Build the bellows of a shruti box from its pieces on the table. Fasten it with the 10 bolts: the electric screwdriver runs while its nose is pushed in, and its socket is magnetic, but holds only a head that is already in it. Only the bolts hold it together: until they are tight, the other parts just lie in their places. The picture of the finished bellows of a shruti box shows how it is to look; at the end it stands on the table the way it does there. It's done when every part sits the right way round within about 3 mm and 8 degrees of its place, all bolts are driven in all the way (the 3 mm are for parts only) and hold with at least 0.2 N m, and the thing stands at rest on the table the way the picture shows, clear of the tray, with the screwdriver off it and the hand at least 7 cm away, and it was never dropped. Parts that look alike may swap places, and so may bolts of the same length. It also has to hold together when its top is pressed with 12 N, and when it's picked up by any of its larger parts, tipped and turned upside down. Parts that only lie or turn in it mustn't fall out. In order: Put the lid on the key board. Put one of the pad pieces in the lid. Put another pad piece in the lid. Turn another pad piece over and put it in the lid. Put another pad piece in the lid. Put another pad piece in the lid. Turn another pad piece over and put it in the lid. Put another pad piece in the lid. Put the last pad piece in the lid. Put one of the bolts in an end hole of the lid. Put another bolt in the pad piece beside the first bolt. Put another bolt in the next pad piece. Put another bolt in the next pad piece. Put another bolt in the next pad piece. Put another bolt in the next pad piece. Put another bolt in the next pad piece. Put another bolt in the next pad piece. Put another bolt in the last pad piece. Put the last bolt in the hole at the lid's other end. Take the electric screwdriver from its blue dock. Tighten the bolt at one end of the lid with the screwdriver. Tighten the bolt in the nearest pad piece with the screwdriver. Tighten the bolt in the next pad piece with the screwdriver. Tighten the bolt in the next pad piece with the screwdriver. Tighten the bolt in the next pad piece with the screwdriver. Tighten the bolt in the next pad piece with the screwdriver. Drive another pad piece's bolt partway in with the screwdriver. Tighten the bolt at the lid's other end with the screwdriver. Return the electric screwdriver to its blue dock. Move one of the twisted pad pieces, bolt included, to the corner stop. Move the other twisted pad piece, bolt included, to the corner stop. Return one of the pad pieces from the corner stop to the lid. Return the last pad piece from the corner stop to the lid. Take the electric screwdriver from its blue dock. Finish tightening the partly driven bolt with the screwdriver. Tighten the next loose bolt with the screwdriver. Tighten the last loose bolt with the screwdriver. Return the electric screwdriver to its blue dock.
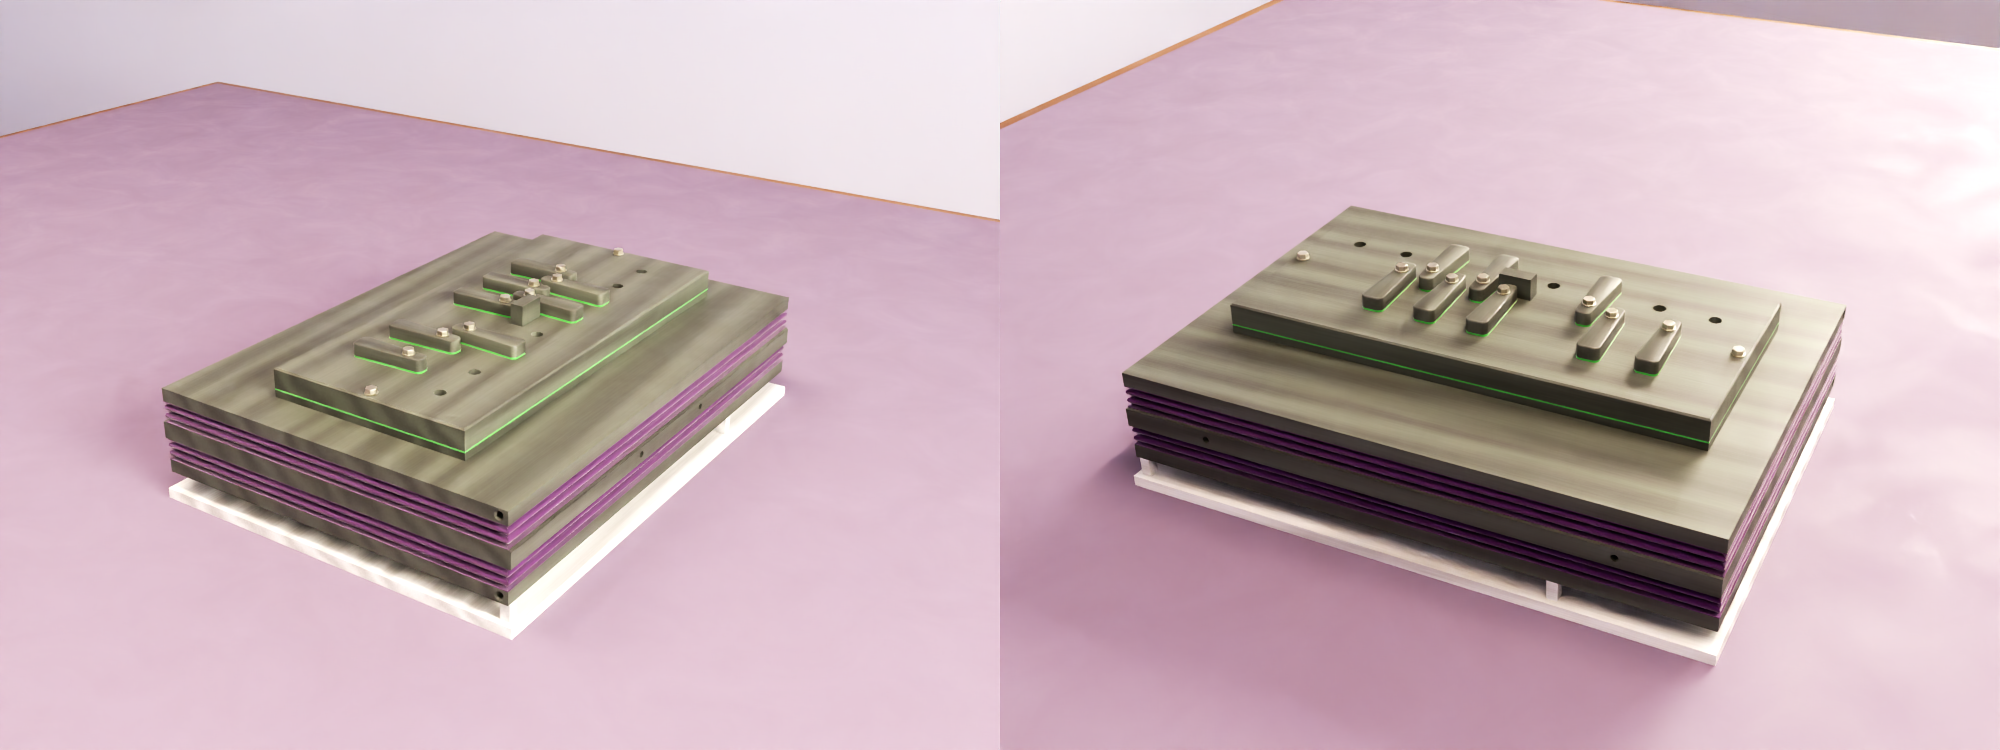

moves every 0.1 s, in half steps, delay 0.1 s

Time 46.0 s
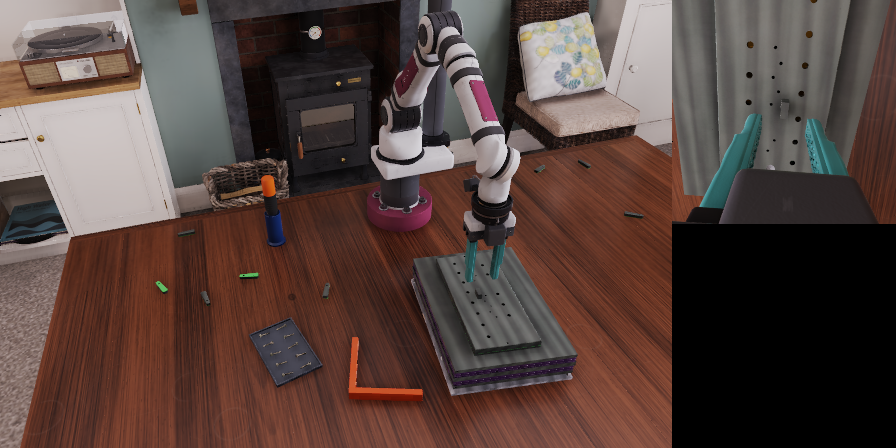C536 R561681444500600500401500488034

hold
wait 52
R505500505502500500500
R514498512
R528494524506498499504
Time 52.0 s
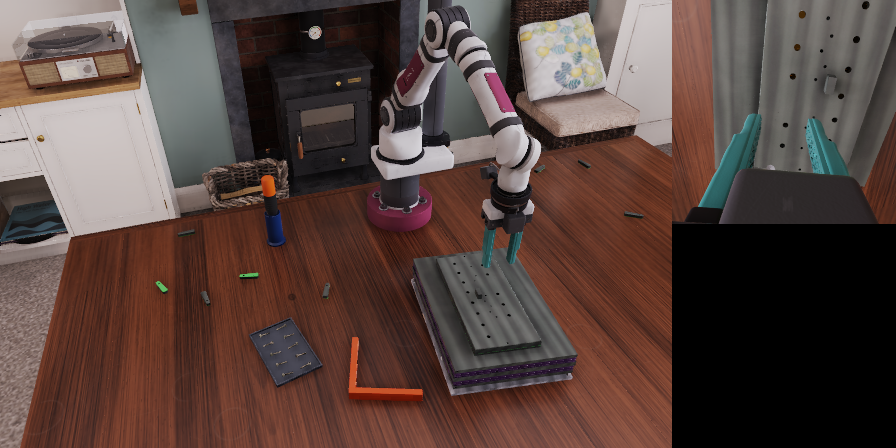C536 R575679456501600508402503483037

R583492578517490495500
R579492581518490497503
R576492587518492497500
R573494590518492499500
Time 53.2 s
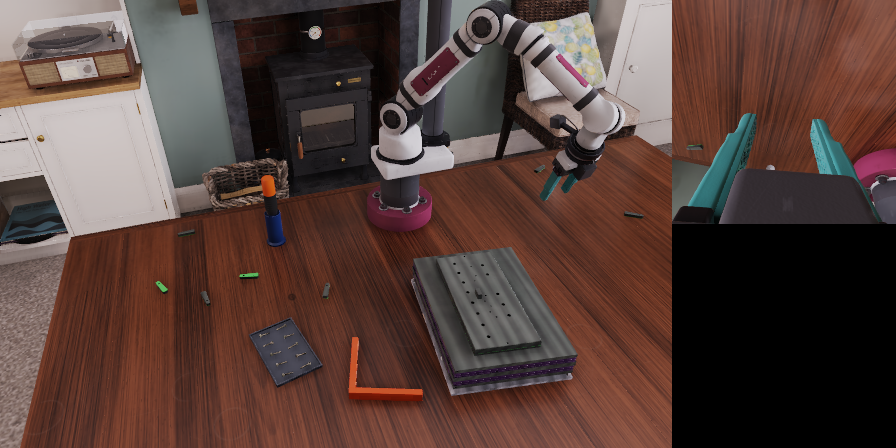C536 R620679516491590543408509463046

R548514598517490503500
R546516598517490505500
R542522599517490507500
R538524599515490508504
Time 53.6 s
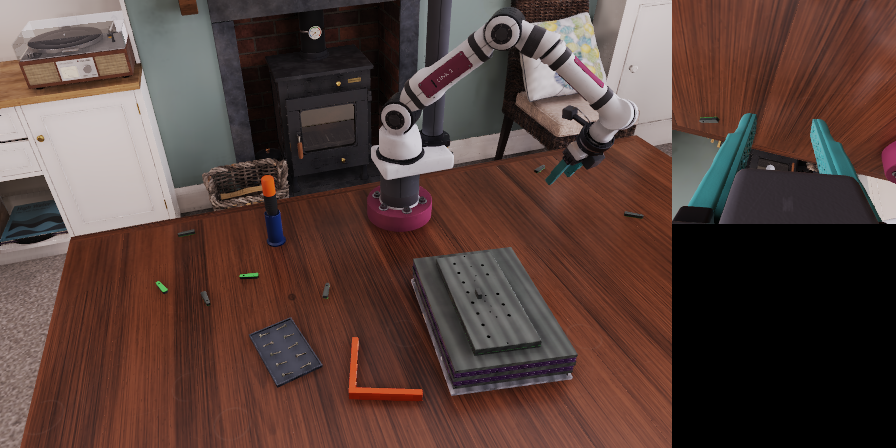C536 R628682535483585551410508457046

R536526600515490506500
R534528600515490508505
R533528596515490508500
R531530598513490508500
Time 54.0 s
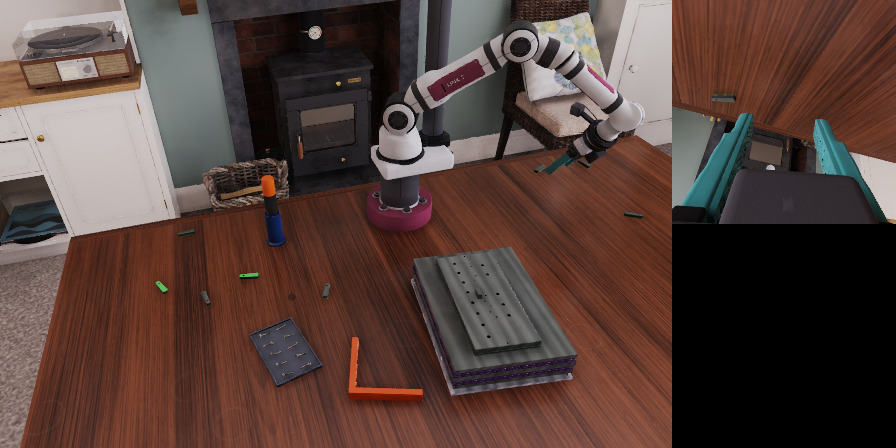C536 R636688559471577557414506449051

R526532603514488510500
R518534602514488510503
R514534601512490512500
R511534597512490512500
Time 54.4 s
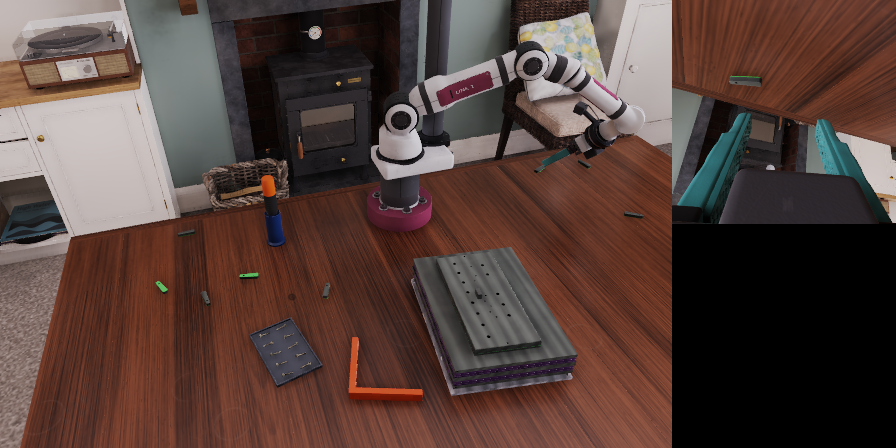C536 R639695581458568560419502441054

R506534590512490510500
R506536576509492509500
R505536556507494507500
R503532534505498503505
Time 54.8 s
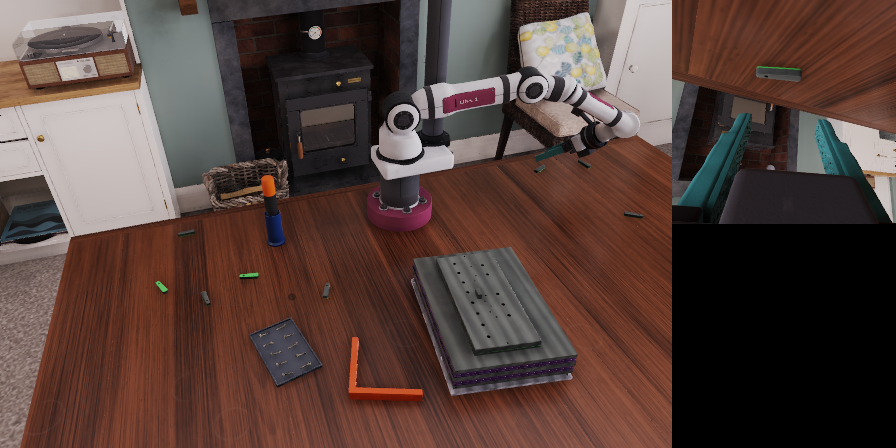C536 R640703595449562560424500436054

R502522516
R503512504
hold
R502502500502500500497
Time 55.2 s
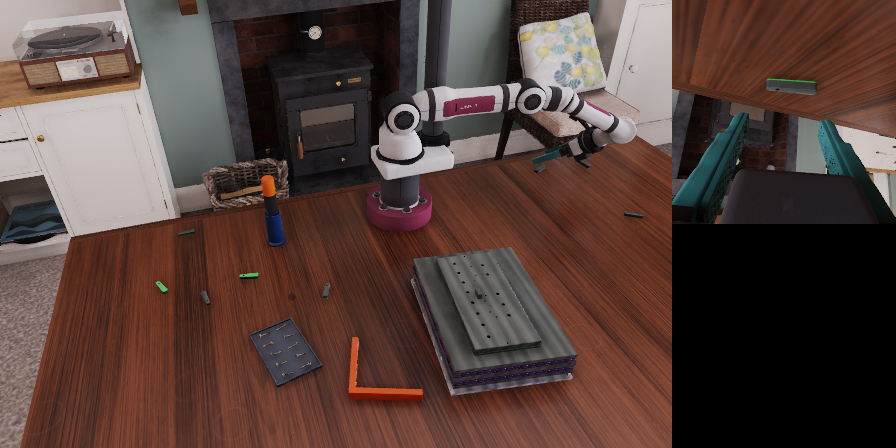C536 R640705596450562561423500436059

hold
hold
hold
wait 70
R500500500498500498500
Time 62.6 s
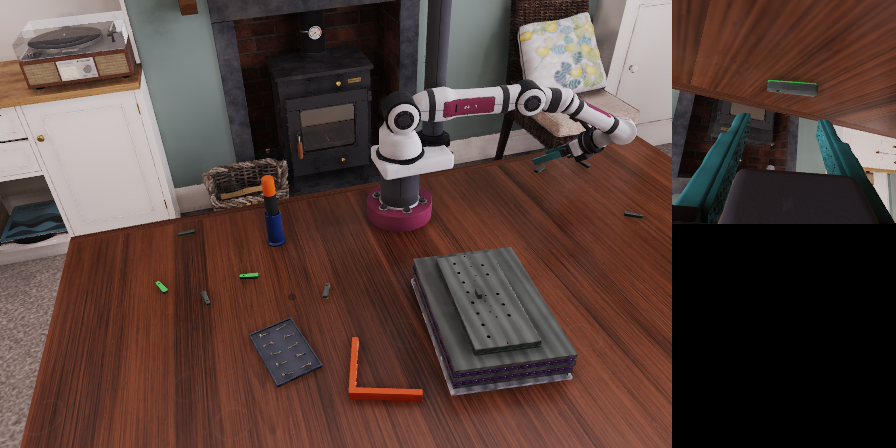C536 R640705596450561561423501436056

R500504498498502498500
R500508498495504497500
R500514498493504495500
R498518498491506493500
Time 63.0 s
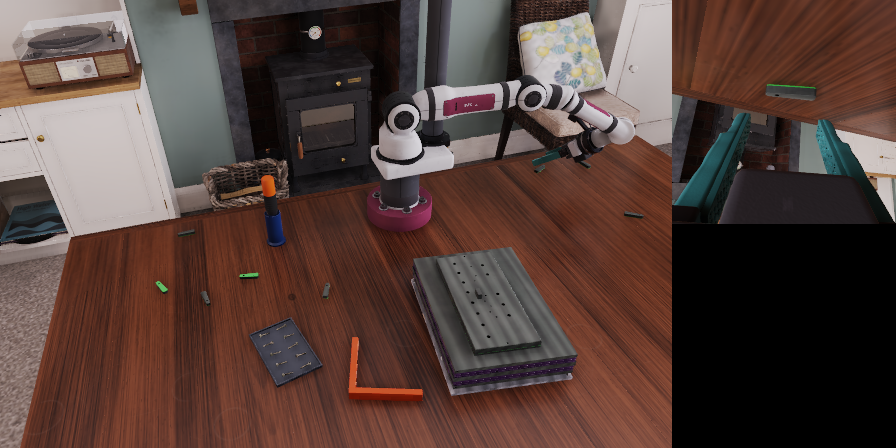C536 R640707596453564560422501438056

R498520498491506493500
R498520498493504495500
R498516498495502497500
R500512498
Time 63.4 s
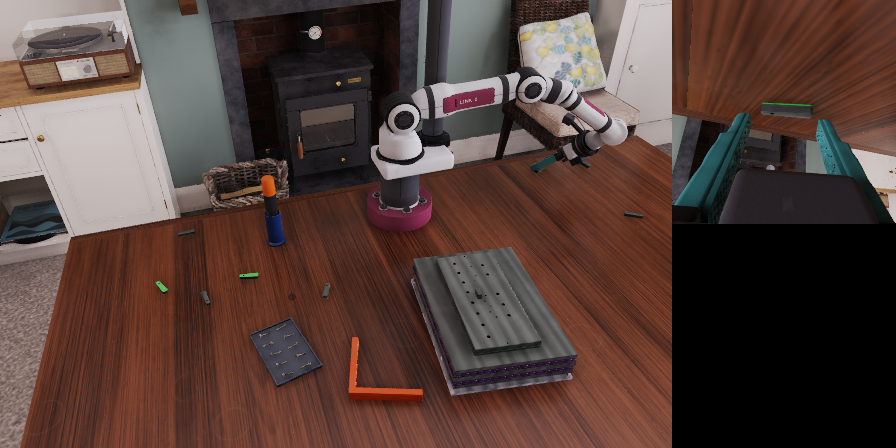C536 R639711596457569558420501440056

R500508498
R500506498
hold
hold
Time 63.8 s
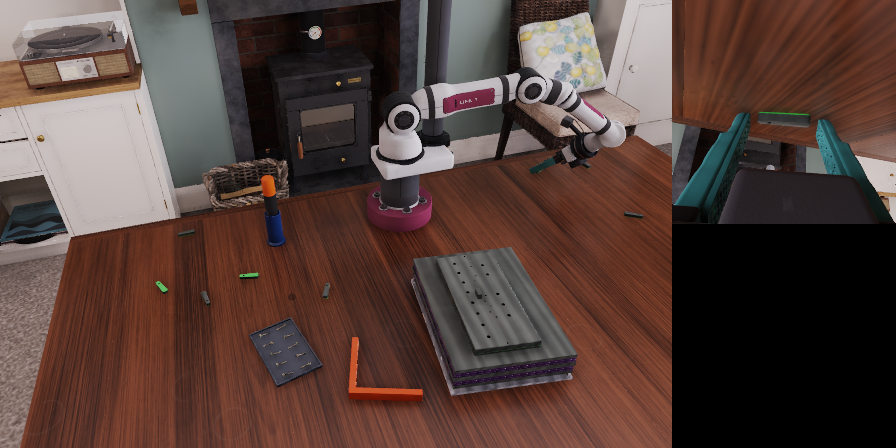C536 R639712595457569558420501440056

R500500500500500500496
hold
R500500500500500500496
hold
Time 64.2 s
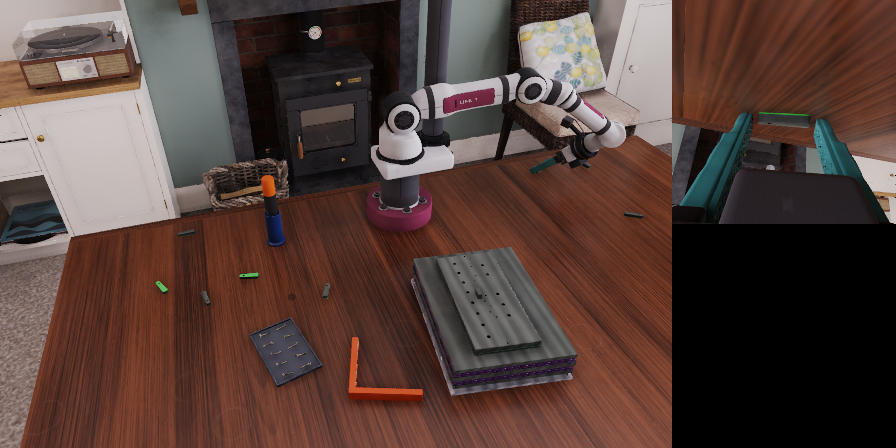C536 R639712595457569558420501440049

R500500500500500500496
hold
R500500500500500500496
hold
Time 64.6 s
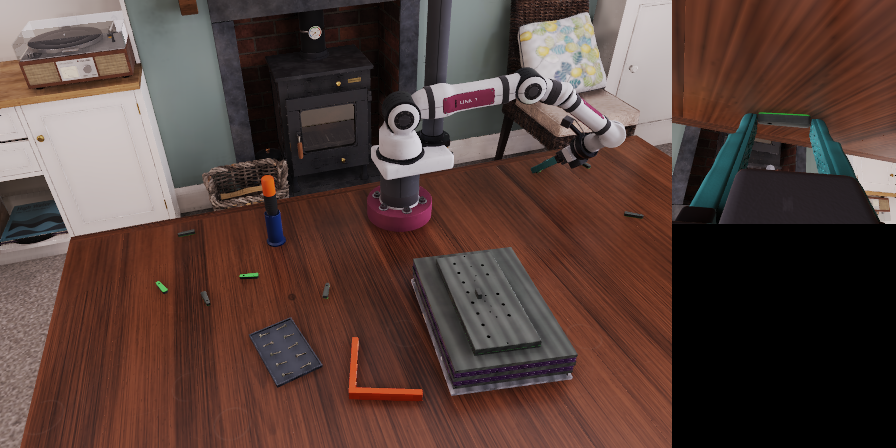C536 R639712595457569558420501440043

R500500500500500500496
hold
R500500500500500500496
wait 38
R500496500
R500488500
R499478492
R497468478500500498500
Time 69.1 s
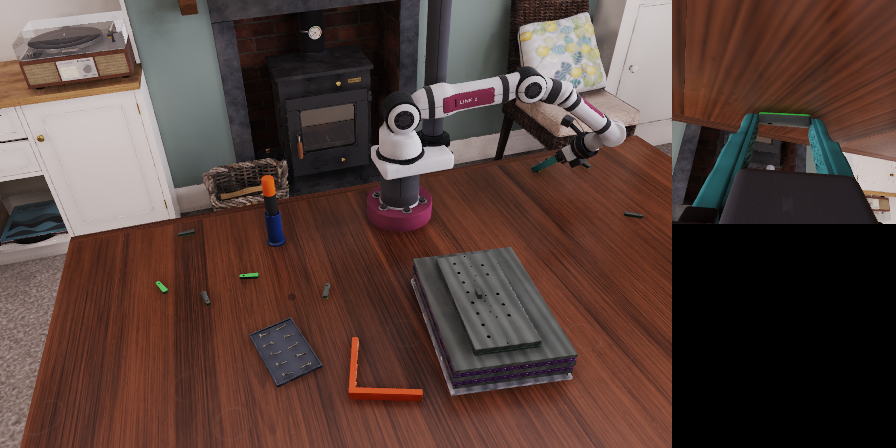C536 R639711595457569558420501440043

R494462458
R493458440500502500500
R490458425498502500500
R486460411498502498500
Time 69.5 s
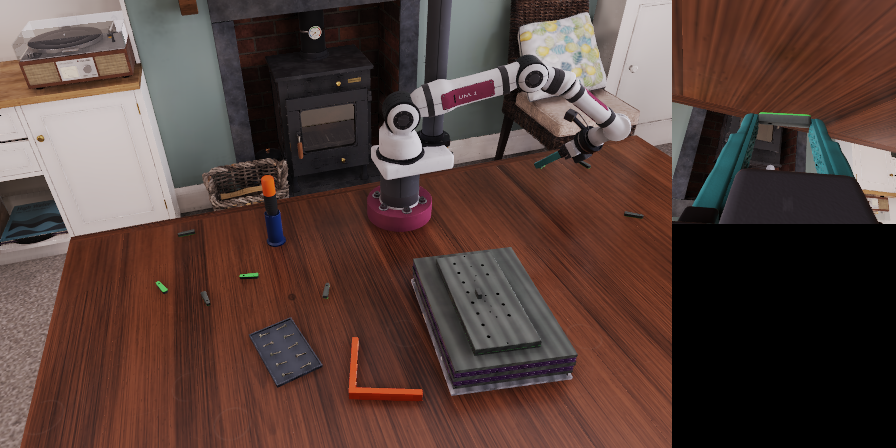C536 R638702585460570559419502442043

R481462404
R474464401500502500500
R471466401498504500500
R469466404498504502500
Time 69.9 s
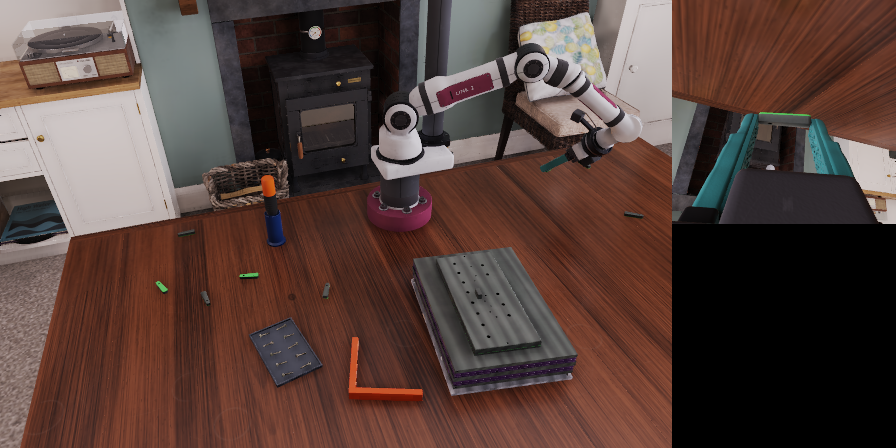C536 R634694564463571560417504445043

R467468408498504502500
R466472410498504502500
R464472409498504502500
R461472405500506502500
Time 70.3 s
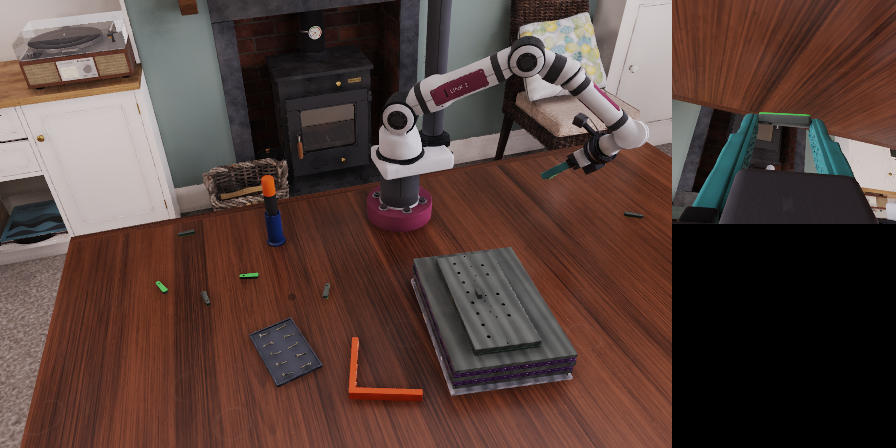C536 R627688544466571561414503448043

R457476404500506502500
R452484402498506502500
R449486405498506502500
R447486409498508502500
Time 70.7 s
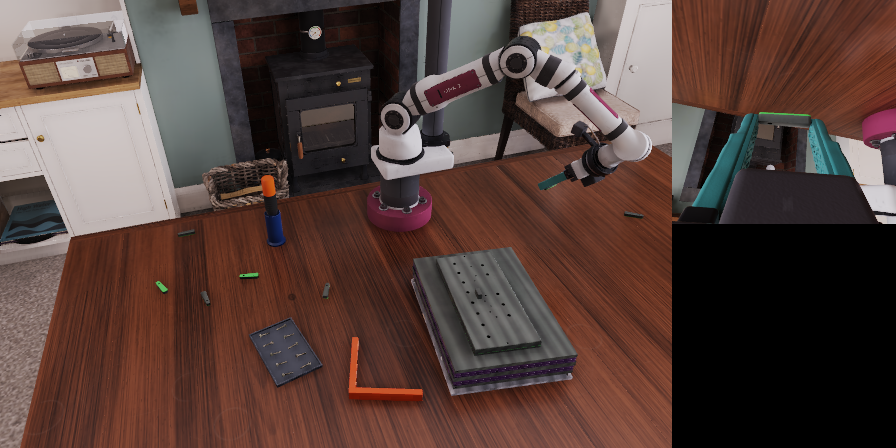C536 R618683523469571563412503453043

R444488412498508502500
R438490414500508502500
R436492417501510504500
R436496417501512504500
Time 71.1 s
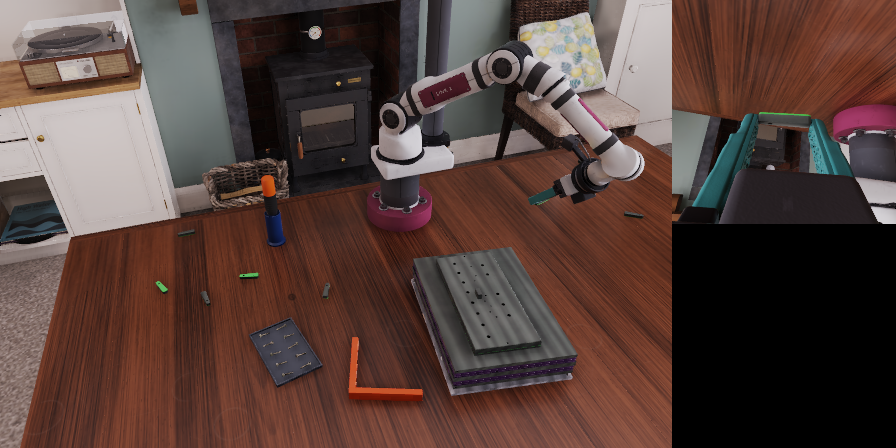C536 R606680505474571566408503460043

R437498419500512502500
R433500419500512502500
R429500420498512502500
R427500420499512504500
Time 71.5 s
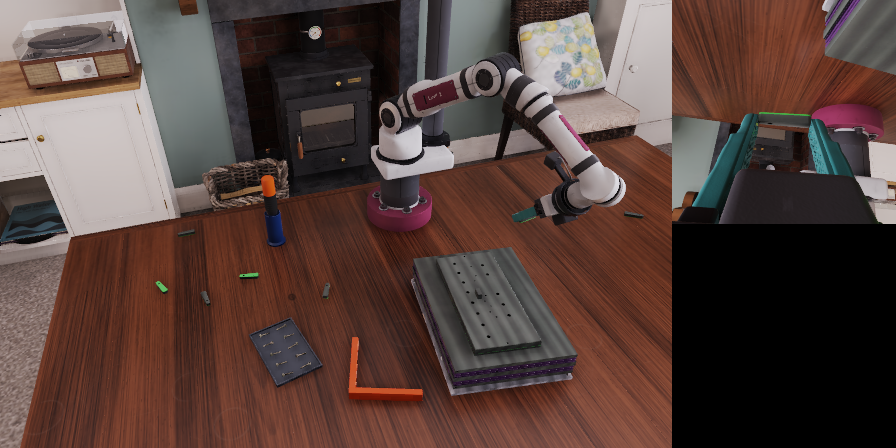C536 R592680487480570569405502470043

R425500421501514504500
R425504421500516502500
R425508423500516502500
R424514427500516502500
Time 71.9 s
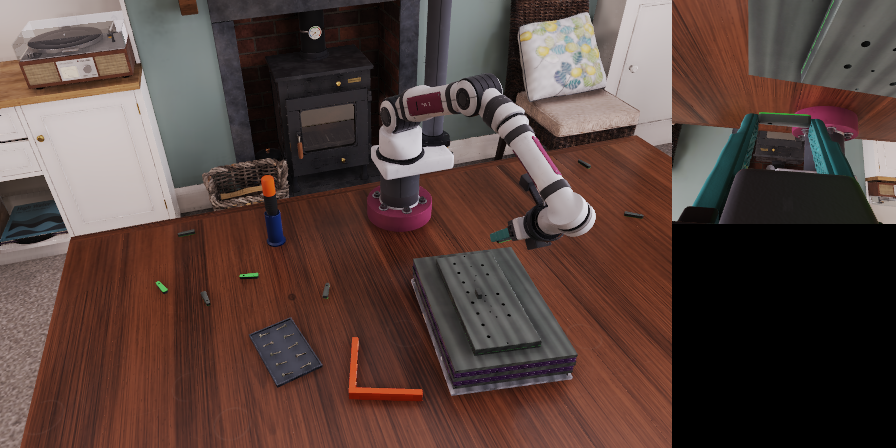C536 R576680470487569571402501481043

R428520438500516502500
R433526450500514502500
R448526464498510502500
R466526479498506500500
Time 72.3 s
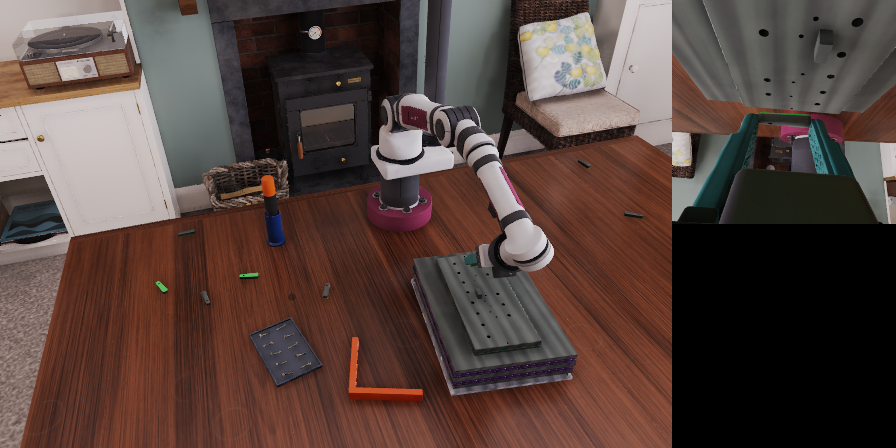C536 R560685457496569572400501493043

R482520491
R495514497
hold
R500502500
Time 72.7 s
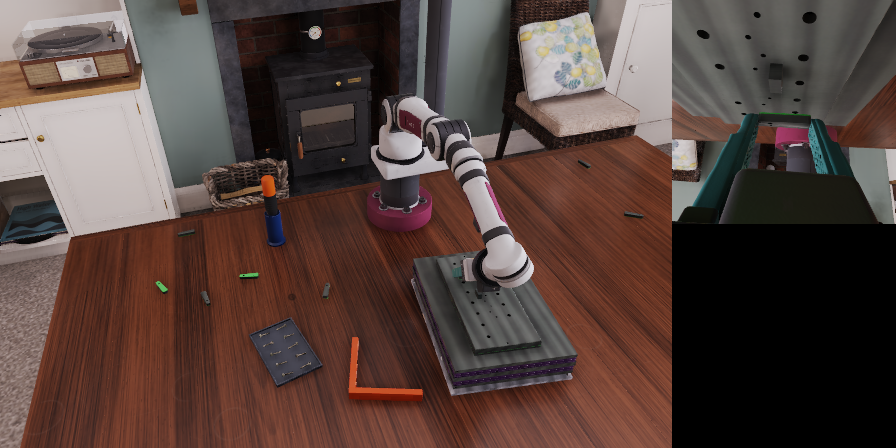C536 R558688455496569572400501494043

hold
hold
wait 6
R502502500
R502506502
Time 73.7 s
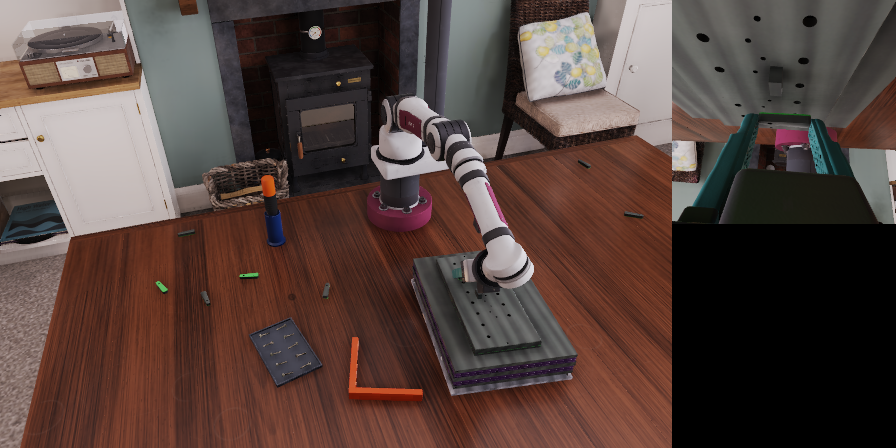C536 R558688456496569572400501494043

R500508502
R500510500
R500512500
R500512500
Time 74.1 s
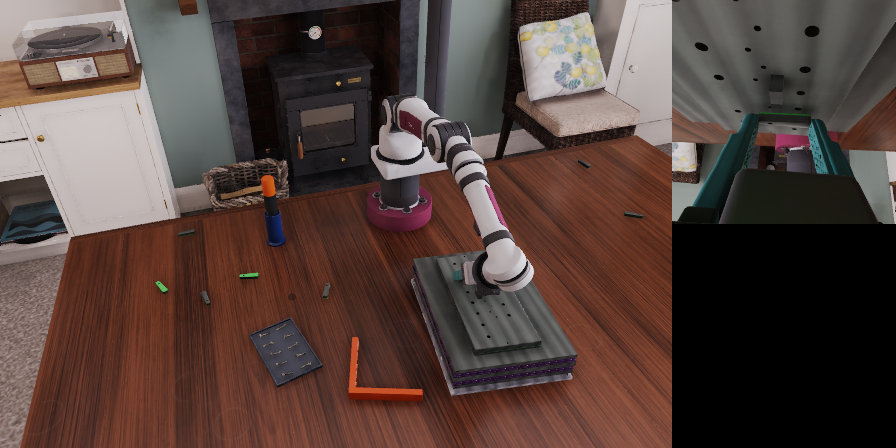C536 R558691456496569572400501494043

R500508500
R502504500
R502502500
hold
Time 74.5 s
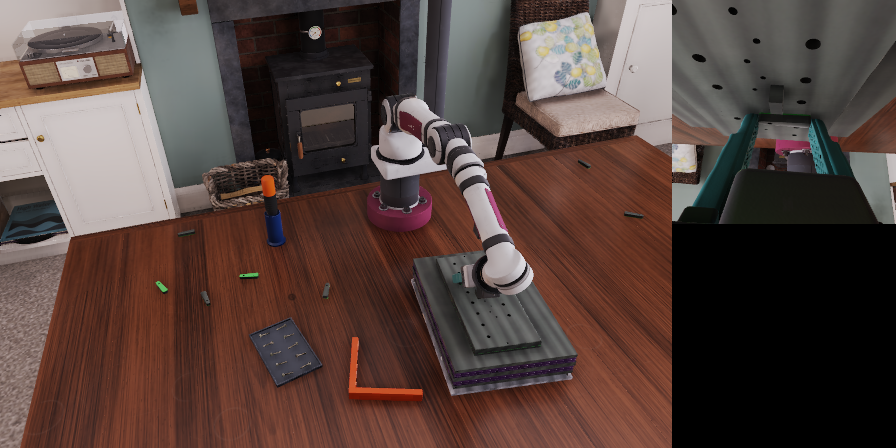C536 R559692456496569572400501494043

hold
R500502500
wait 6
R500502500500500500514
R500502500500500500508
hold
hold
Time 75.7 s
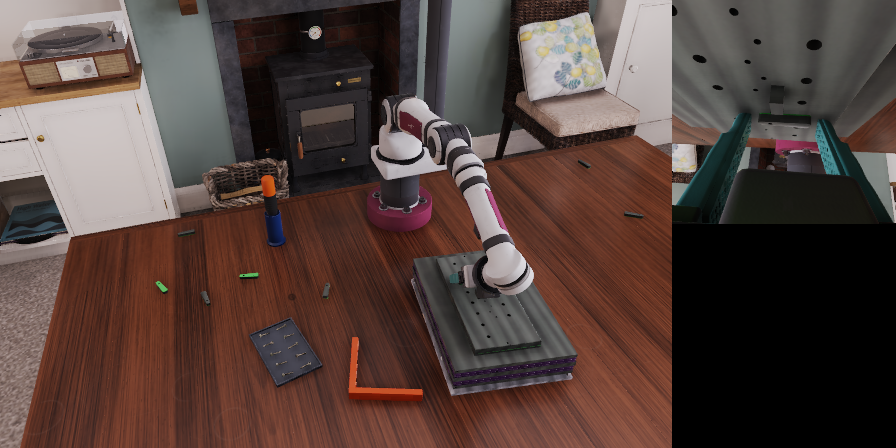C536 R559692456496569572400501494057

hold
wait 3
R500498500
R500492500
R500482500
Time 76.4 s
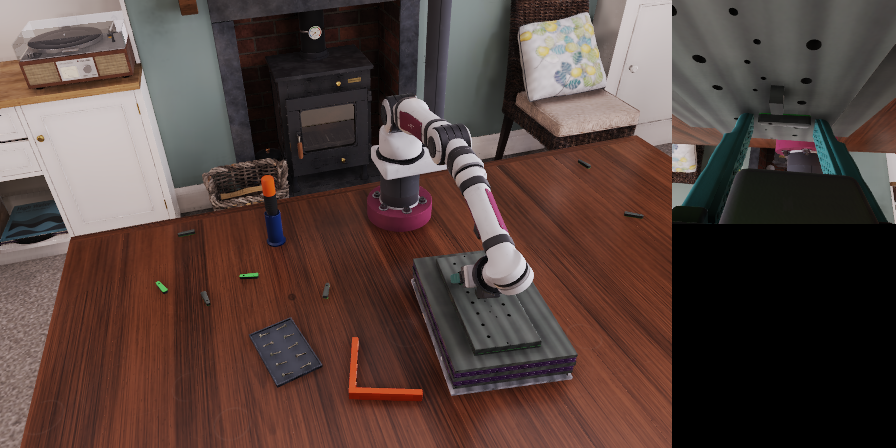C536 R559691456496569572400501494051

R500474498
R500472500
R498476500
R498484502
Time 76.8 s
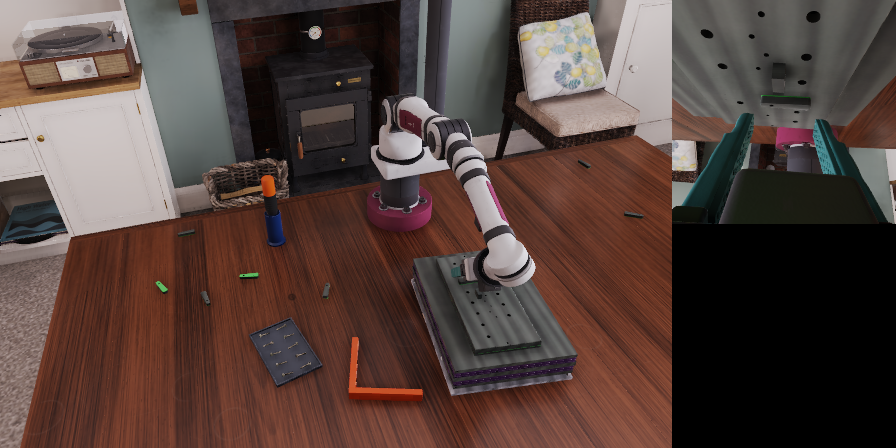C536 R559686456496569572400501494051

hold
hold
hold
hold
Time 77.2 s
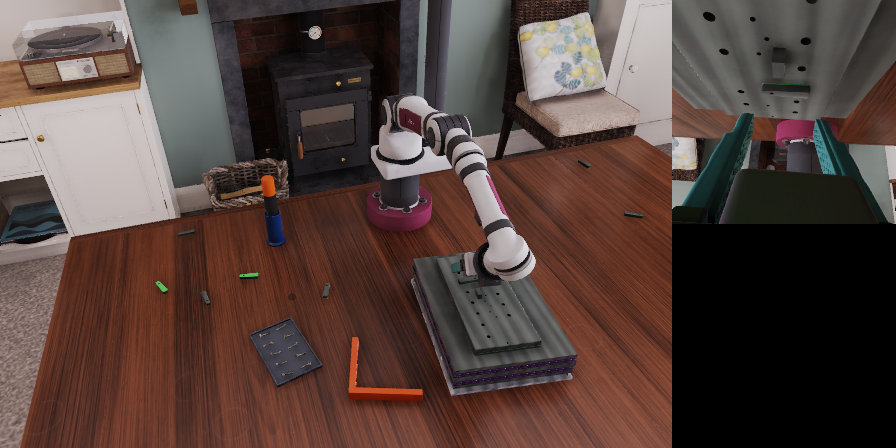C536 R558685456496569572400501494051

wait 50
R502498500
R508494501
R517490505498498502503
R531488515496496503500
R546484525496494503497
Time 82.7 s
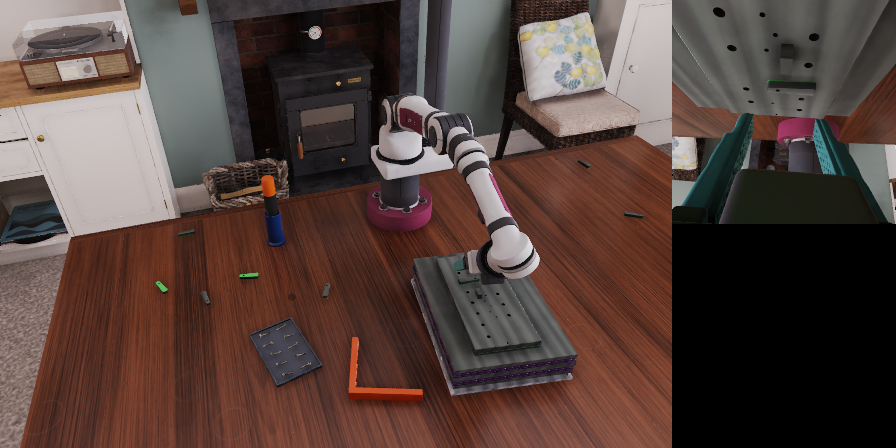C536 R561683457495570571400500493052

R564482535494492503500
R577484541492490503497
R580486548490490504500
R581486552490492502500
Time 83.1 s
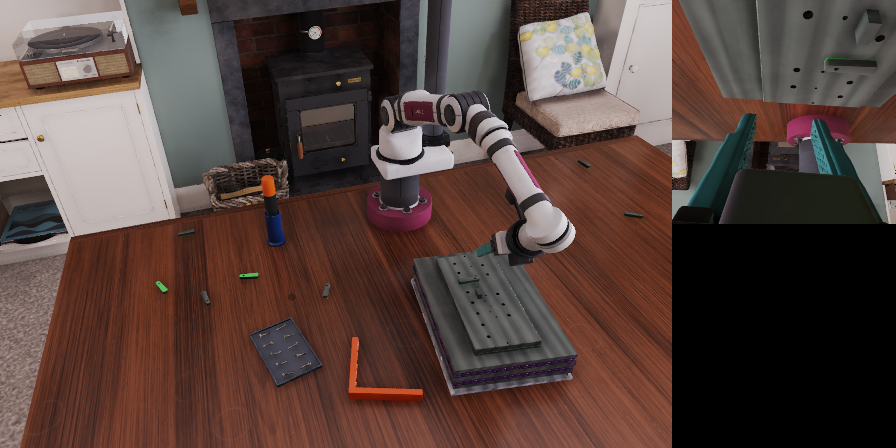C536 R578679466487574566401496485047

R585488554490494502500
R588490555492494501496
R586490558492494499500
R584494560491496497500
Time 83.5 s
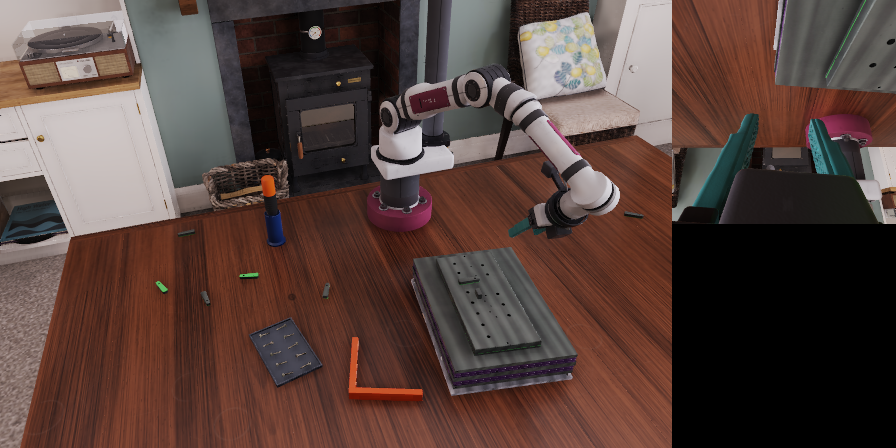C536 R596677479482578560402493480043

R581498562493496497500
R579498565493498497500
R579500567493498497500
R579502569493498495496
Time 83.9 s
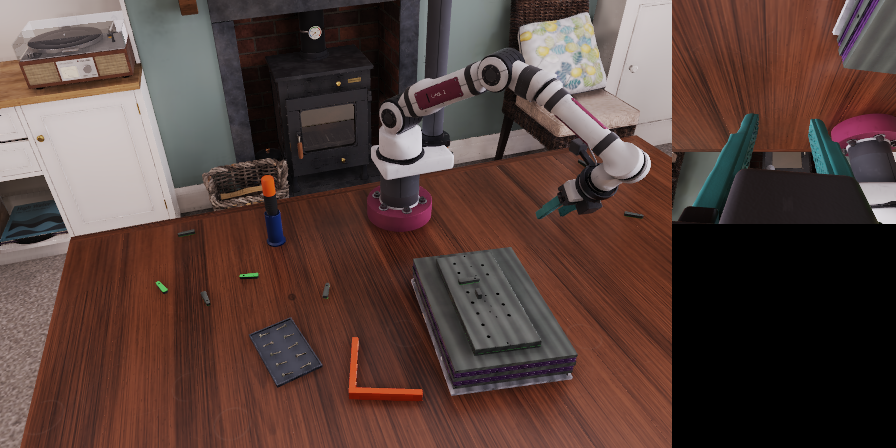C536 R611677491482581555403493478043

R578508571495500495500
R574514573495500495495
R572514576495500495500
R572512576497502494500
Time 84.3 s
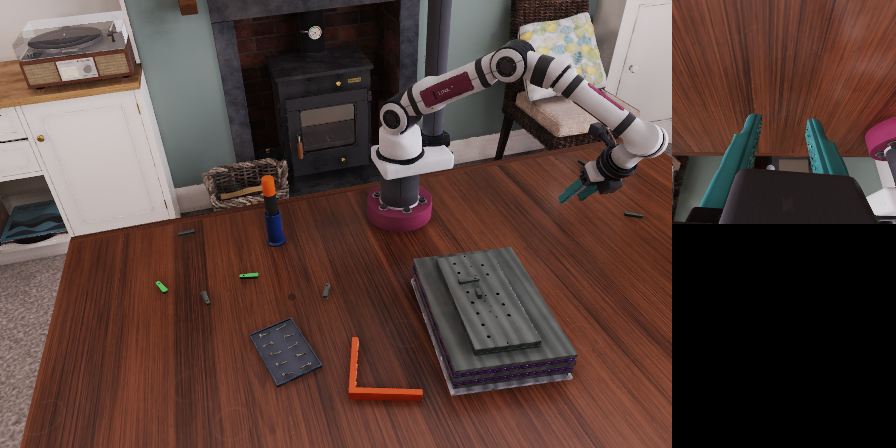C536 R627679507483584551403494477038

R571512580499504492500
R567514583499504492497
R563516581499504494507
R561520580499504494500
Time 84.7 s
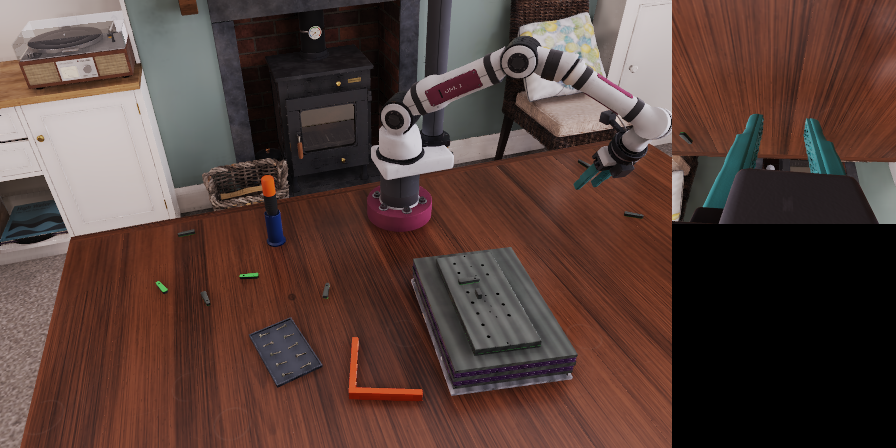C536 R642682525486586549402497478035

R558526584501504494500
R554526589501504494500
R555526591503504493500
R555524591503506493496
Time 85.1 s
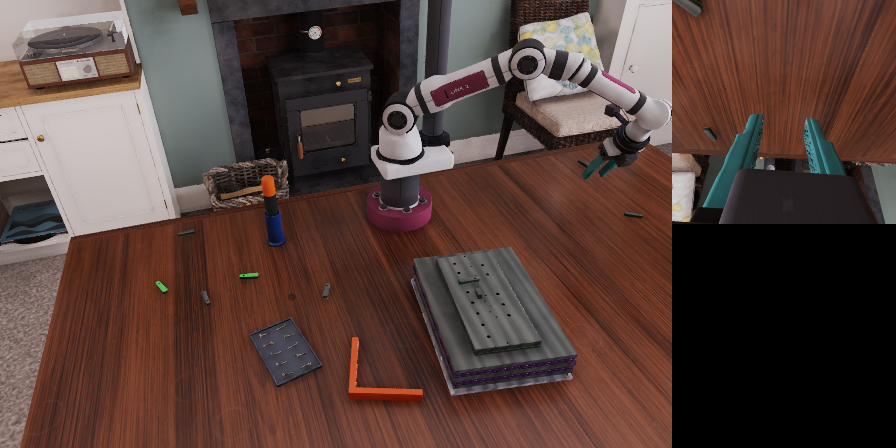C536 R654687544490586550402500480035

R548526590503506495500
R542528591505506495495
R543530593505508495500
R541530593505508495500
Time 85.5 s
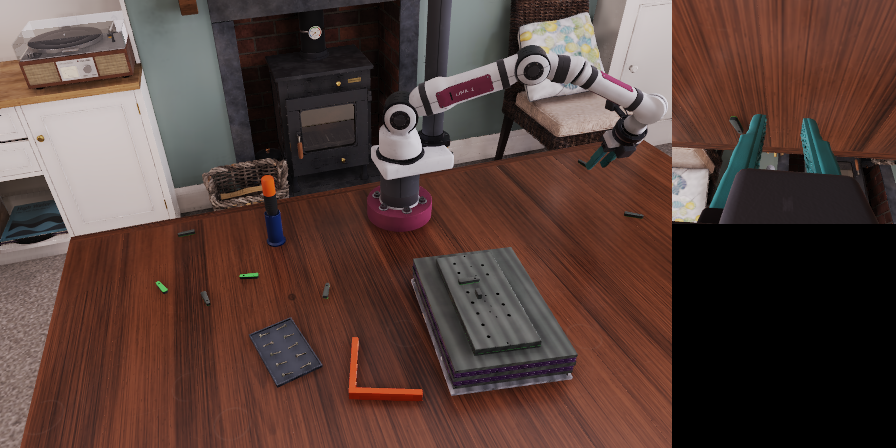C536 R664693563494585552401502484030

R537528597508508497500
R534528600508508497500
R529530595508506497500
R524532579508506497497
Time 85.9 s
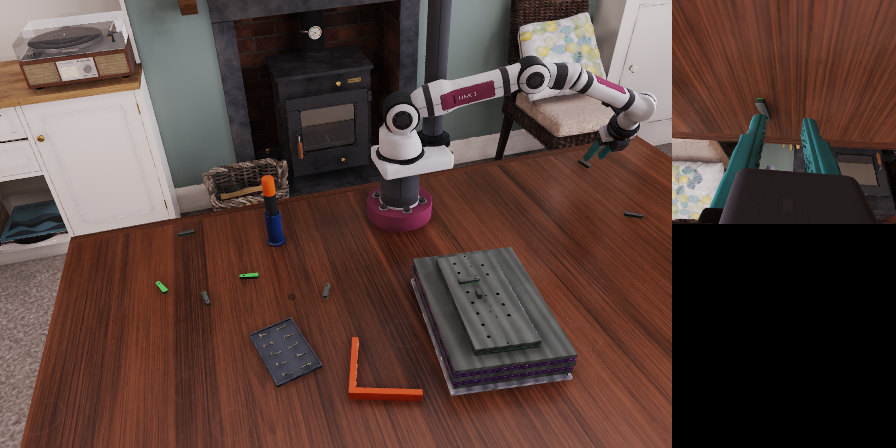C536 R671699585497583556401504489030

R521530557506506497500
R516524538506504499507
R509518517
R505512505
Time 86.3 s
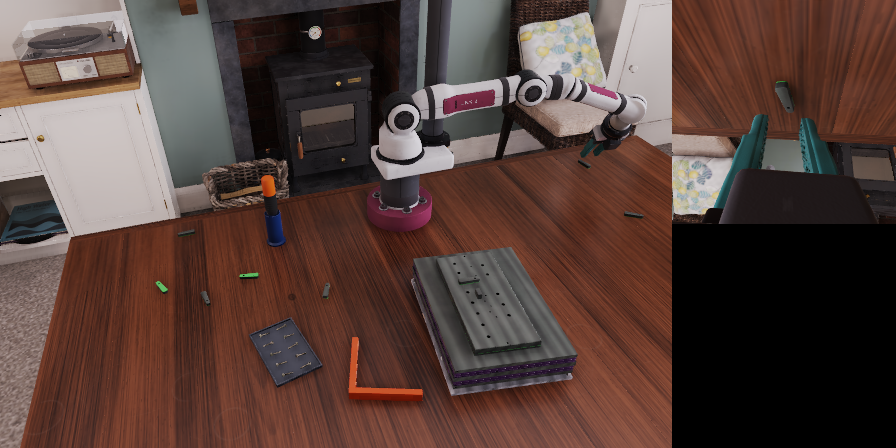C536 R674705596499581559400504492027

hold
R502504500
hold
hold
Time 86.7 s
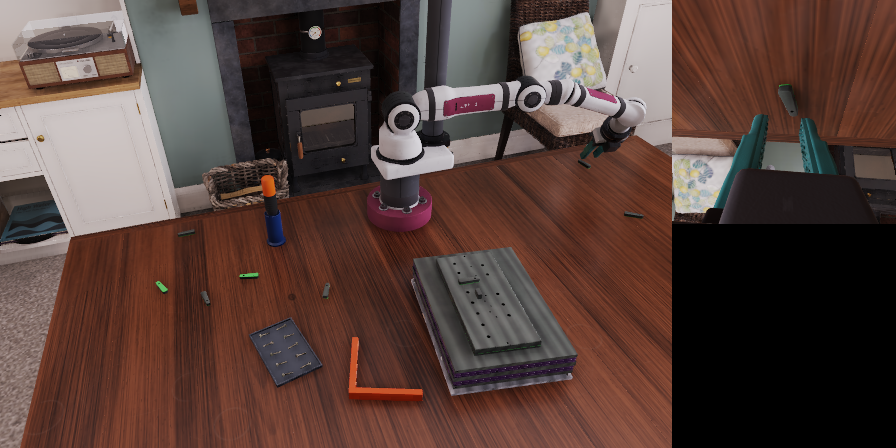C536 R675706596499581559400505492027

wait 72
R500502500
R502506500
R502512500
R502516500
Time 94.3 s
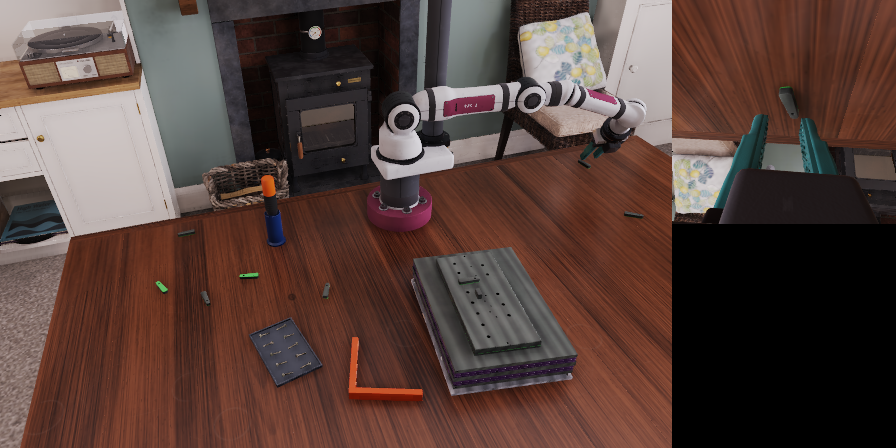C536 R675707596499581559400505492027

R502520502
R500522502
R500520500
R500512500
